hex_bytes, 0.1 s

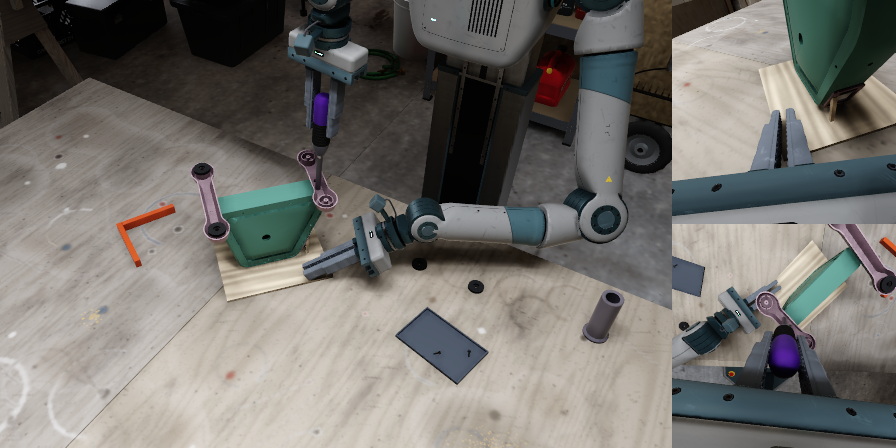R -22 641 910, -7 100 1, -81 -6 58, 33. L -50 954 840, -88 46 -11, -12 1 99, 8. Base. Camera 976, 0 70 72, 100 0 0

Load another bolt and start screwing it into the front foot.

7FD8137E38098027FDD1F800800800800800800EDF800800800
